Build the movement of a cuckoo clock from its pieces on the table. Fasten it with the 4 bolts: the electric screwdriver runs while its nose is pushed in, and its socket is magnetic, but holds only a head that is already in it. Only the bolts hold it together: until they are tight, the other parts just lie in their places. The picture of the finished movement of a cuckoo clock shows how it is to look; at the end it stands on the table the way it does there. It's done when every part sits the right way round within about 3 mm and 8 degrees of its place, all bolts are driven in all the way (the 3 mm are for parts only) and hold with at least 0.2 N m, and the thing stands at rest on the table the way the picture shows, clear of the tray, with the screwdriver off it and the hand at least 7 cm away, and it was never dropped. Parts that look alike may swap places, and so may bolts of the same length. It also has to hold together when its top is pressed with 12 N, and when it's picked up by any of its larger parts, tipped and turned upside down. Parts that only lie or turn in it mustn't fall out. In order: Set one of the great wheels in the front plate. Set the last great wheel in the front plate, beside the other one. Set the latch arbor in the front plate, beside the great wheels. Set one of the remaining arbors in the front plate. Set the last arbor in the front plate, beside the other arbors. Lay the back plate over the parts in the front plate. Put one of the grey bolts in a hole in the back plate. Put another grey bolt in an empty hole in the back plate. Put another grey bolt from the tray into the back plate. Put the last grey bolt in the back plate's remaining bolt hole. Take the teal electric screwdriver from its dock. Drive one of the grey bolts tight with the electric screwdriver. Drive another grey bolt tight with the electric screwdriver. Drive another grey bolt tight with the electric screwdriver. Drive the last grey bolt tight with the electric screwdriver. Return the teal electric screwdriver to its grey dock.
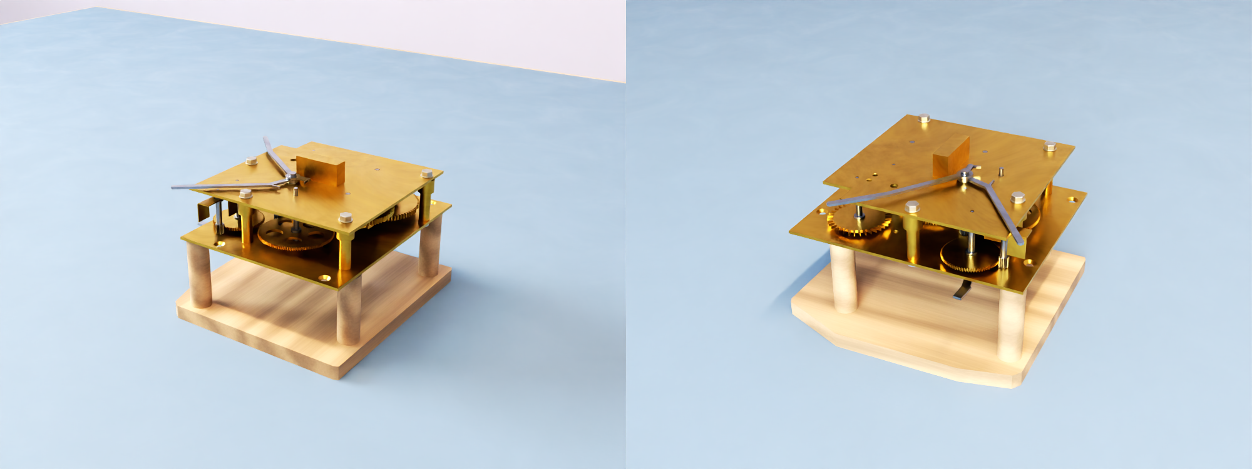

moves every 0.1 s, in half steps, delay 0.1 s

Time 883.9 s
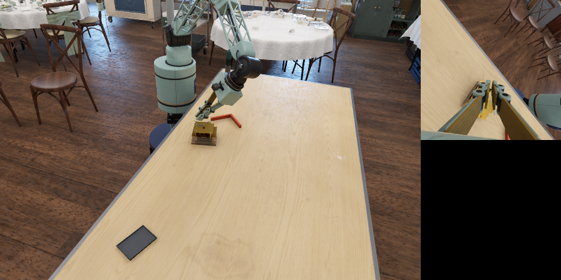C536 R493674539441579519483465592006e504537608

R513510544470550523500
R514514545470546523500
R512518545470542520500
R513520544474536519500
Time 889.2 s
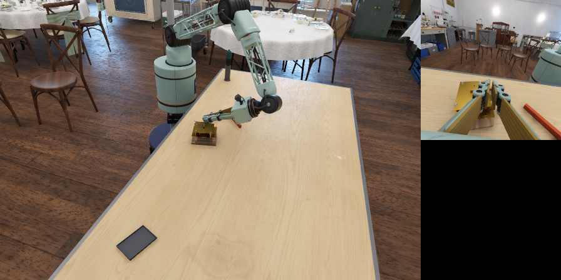C536 R500690556414542529533501594006e529569600

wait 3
R496502501
R491504502
R491504502
hold
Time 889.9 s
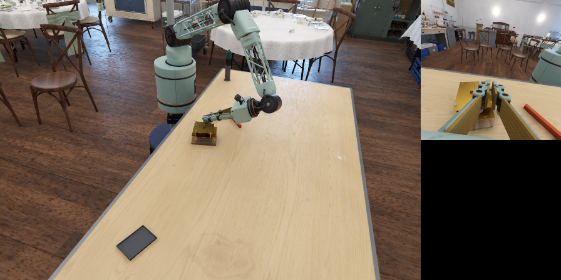C536 R500690556414543529533501594006e529568600

hold
hold
hold
hold
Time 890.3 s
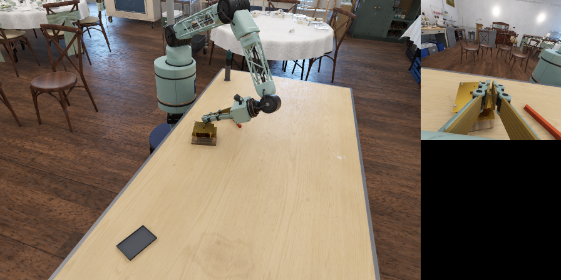C536 R499690556414543529533501594006e529568600

hold
hold
hold
R502500499
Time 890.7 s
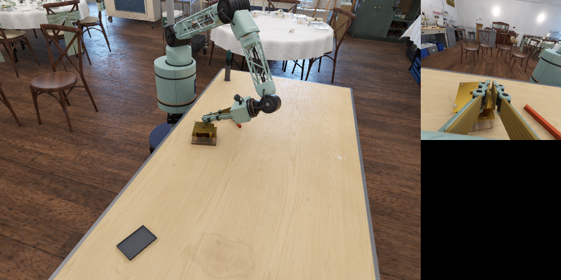C536 R499690556414543529533501594006e529568600

R506496498
R506496498
hold
hold
